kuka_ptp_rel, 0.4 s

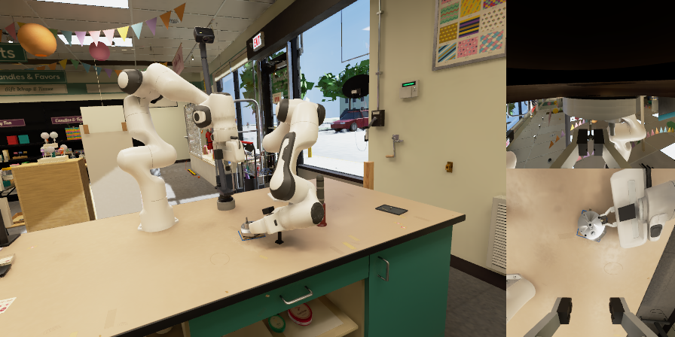R joints 15 -20 25 145 12 53 -66, 386 -79 1050, -1 4 -100, 99 12 0, 42. L joints 11 49 17 102 34 85 27, 421 18 817, -87 -35 -35, 36 -93 4, 6. Camera 1318 -375 1227, -91 38 -18, 40 91 -7

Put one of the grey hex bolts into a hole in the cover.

L: PTP_REL {A1 0.02, A2 0.25, A3 -0.06, A4 -0.07, A5 -0.06, A6 -0.12, A7 -0.12}
L: GRIP(0.2)
